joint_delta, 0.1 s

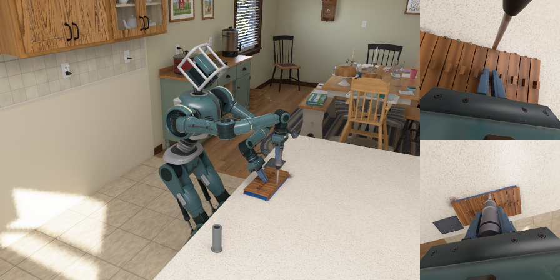R joints 97 15 -90 72 -84 94 61, 531 -51 209, 1 0 -100, -6 -100 0, 33. L joints 64 9 -90 100 -152 89 88, 464 -49 47, 59 -3 -81, -4 -100 0, 7. Torso joints 341. Base. Camera 1035 -1652 985, -45 80 -39, 87 49 0

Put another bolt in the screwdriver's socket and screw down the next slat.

R497500499498500499497468 L497500497494501494498493 B500500500
